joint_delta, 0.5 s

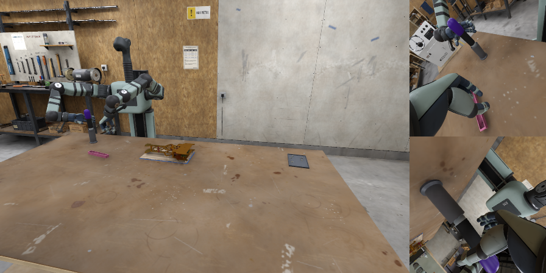R joints 111 46 26 89 -63 -70 -163, 443 -133 138, 26 96 -12, -96 25 -11, 79, tips 12 -6 104, 17 85 105, 3 86 105, -10 86 102. L joints 118 6 23 55 -16 -72 -75, 570 81 118, -9 17 -98, 18 97 15, 8, tips 12 -25 104, 13 -54 106, 5 -36 62, -9 -34 55. Torso joints 599. Base. Camera 1715 734 526, -94 -9 -34, -10 100 0

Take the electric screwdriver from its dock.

R495487503499503514496501t500500500m500500500r500501500 L500500500499500499500499t500500500i500500500m500500500r500500500 B500500500
